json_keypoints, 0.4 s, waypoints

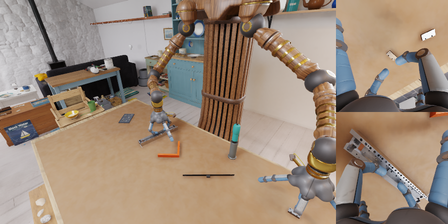R 548 -110 26, 0 1 -100, 98 -19 0, 50, tips 0 -33 163, 146 0 157, 0 36 163, -146 0 158. L 554 714 67, 0 0 -100, -100 1 0, 32, tips 0 26 163, 146 0 157, 0 -26 163, -146 0 157. Base. Camera 1161 658 737, -59 -65 -49, -71 70 -7
{"right": {"points": [547.8, -111.8, 146.1, 514.2, -103.7, 26.0, 582.5, -117.2, 26.2], "thumb": [0.0, -33.2, 162.8], "index": [145.9, 0.1, 157.4], "middle": [-0.2, 36.0, 163.1], "ring": [-145.9, 0.0, 157.7]}, "left": {"points": [553.8, 714.6, 187.3, 527.7, 714.7, 67.3, 580.1, 714.1, 67.4], "thumb": [0.0, 26.0, 162.9], "index": [146.0, 0.0, 157.4], "middle": [-0.3, -26.0, 163.0], "ring": [-146.0, 0.0, 157.4]}, "base": [0.0, 0.0, 0.000]}

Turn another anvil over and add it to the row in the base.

{"right": {"points": [548.5, -111.1, 182.2, 516.0, -103.3, 62.1, 582.1, -116.3, 62.2], "thumb": [0.0, -32.7, 163.7], "index": [146.1, 0.1, 157.4], "middle": [0.3, 34.2, 163.4], "ring": [-144.9, 0.0, 158.4]}, "left": {"points": [554.2, 714.7, 187.7, 528.0, 714.8, 67.6, 580.6, 714.2, 67.7], "thumb": [0.0, 25.9, 162.5], "index": [145.8, 0.0, 157.9], "middle": [-0.3, -27.1, 162.5], "ring": [-146.2, 0.0, 157.5]}, "base": [-0.4, 0.3, 0.000]}
